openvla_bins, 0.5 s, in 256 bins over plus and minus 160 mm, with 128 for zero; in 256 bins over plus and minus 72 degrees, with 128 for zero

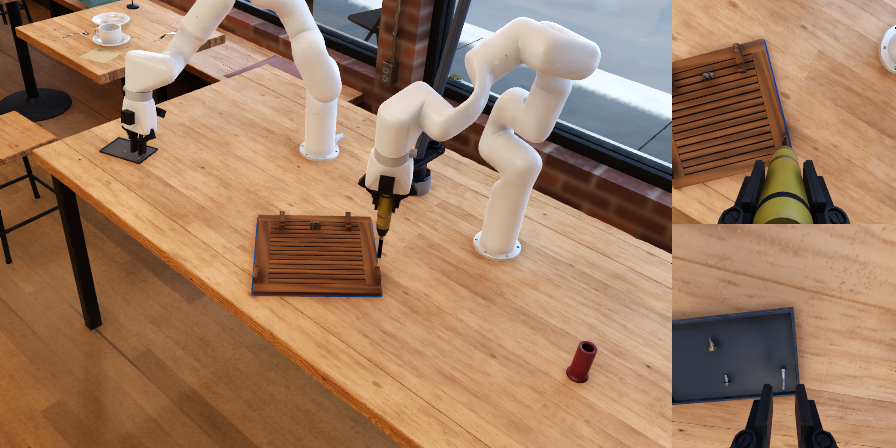R -592 -236 2065, -14 87 47, 87 34 -37, 20. L 115 -54 1579, -2 62 78, 98 17 -12, 33. Camera 1137, 6 -80 -60

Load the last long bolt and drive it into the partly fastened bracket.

128 128 128 128 128 128 57 127 133 132 128 128 128 0
